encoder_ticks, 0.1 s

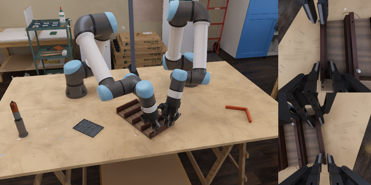R joints 21 33 90 120 74 91, 597 2 836, -13 25 -96, 94 34 -4, 13. L joints 16 21 124 162 80 -44, 530 99 803, 23 -24 -94, -87 -48 -9, 25. Camera 1470 -268 1615, -83 18 -53, 20 98 1
2286,2422,3068,3419,2885,3084,13,2232,2282,3464,3897,2954,1546,25

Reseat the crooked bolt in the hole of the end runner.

2288,2431,3060,3411,2888,3082,14,2216,2282,3448,3848,2921,1545,25
